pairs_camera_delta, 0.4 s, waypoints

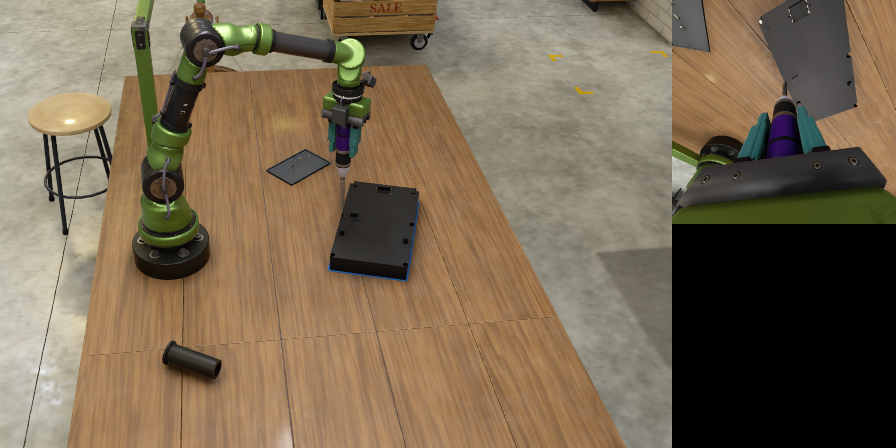R 17 -170 1725, -6 82 57, 92 27 -29, 38. Camera 1902, 3 -79 -61

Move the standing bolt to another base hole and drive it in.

position x=-4 y=-4 z=+1 rotation rx=-0.1 ry=+8.8 rz=+6.3 grip=-8
